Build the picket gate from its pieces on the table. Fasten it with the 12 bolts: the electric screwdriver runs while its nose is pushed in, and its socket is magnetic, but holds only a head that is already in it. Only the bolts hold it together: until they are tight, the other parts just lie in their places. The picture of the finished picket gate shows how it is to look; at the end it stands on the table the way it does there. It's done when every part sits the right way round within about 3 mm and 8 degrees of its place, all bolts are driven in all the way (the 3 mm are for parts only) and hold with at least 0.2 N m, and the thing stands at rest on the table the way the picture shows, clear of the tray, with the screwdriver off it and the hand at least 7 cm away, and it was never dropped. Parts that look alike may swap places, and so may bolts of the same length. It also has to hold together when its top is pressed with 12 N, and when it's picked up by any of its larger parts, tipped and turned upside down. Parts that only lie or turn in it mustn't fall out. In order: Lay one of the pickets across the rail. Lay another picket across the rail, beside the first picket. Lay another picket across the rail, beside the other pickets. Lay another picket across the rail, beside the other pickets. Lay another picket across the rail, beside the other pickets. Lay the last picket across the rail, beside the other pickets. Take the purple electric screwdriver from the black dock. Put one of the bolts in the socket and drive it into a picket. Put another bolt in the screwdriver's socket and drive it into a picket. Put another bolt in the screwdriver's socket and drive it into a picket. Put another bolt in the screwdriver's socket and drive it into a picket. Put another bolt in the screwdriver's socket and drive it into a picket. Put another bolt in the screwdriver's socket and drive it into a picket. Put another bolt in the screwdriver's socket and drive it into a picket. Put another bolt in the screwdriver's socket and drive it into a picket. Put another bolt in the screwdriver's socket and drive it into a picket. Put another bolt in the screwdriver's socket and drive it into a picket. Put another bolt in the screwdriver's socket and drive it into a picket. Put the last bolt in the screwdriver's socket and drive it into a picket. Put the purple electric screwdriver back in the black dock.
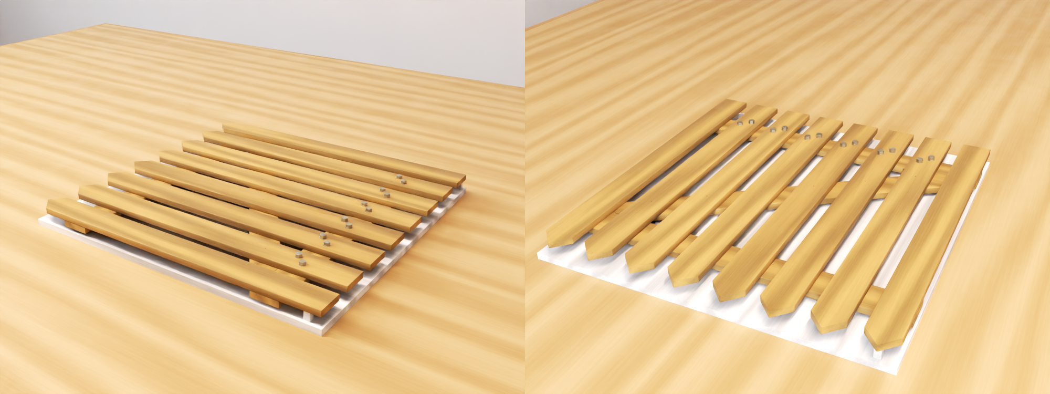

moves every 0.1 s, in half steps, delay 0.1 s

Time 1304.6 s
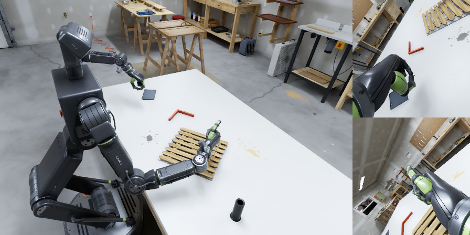C536 R547682482474490596596484524000t566595579i522535564m506532558r488529553l473535567e465705410 L446693587500600500401499512000t517460606i519447608m506456569r490459562l478460555e347645602

hold
R500512497
hold
hold
R501510498
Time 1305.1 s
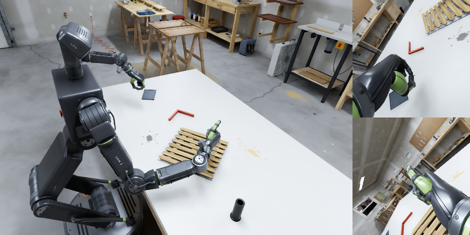C536 R547682482475490596596484524000t566594579i522535564m506532558r489529553l473535568e465705410 L446693587500600500401500512000t517460606i519447608m506456569r490459562l478460555e347645602

hold
hold
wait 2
Lt501498499
hold
